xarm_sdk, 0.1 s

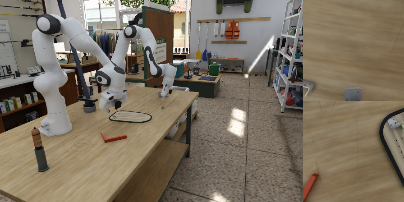R 377 -203 139, -34 10 -94, 26 97 1, 56. L 520 338 82, -25 -4 -97, -17 98 0, 21. Camera 1134 -1221 605, -40 86 -32, 91 42 -2
right.set_servo_cartesian([377.2, -203.5, 138.9, 179.2, -20.7, 165.3])
right.set_gripper_position(590)
left.set_servo_cartesian([520.5, 337.6, 81.9, 179.9, -14.8, -169.9])
left.set_gripper_position(218)

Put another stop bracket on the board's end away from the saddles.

right.set_servo_cartesian([398.1, -250.8, 156.2, 179.6, -22.2, 158.1])
left.set_servo_cartesian([514.9, 308.6, 85.8, 179.9, -14.7, -185.5])
left.set_gripper_position(196)
